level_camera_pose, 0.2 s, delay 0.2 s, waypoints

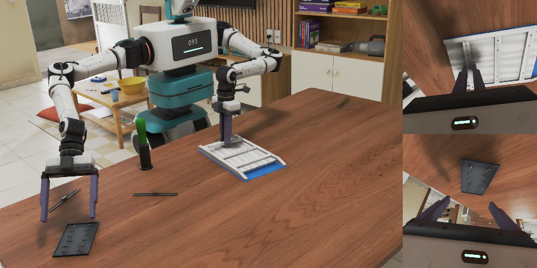R -410 640 1014, 1 71 -71, 100 0 2, 120. L 44 683 1548, -6 100 -3, 51 0 -86, 16. Base. Camera 722, -3 39 92, 100 7 0
R397660504501571429600500502120 L511671637494600497551500414016 B500500500

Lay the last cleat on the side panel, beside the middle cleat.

R397660504501571429600501502120 L511672637496600498551500414000
